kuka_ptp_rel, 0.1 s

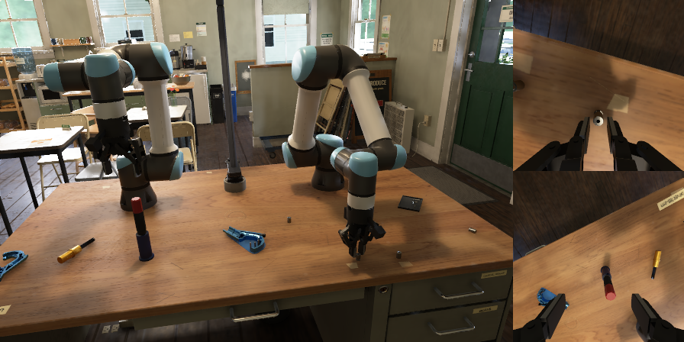R joints -5 -1 94 93 90 20, 553 -330 331, 1 0 -100, -42 -91 -1, 85. L joints -4 23 111 134 90 11, 614 323 38, 0 0 -100, 26 -97 0, 25. Camera 1472 -83 659, -92 12 -37, 14 99 -4

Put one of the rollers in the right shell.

L: GRIP(0.0)
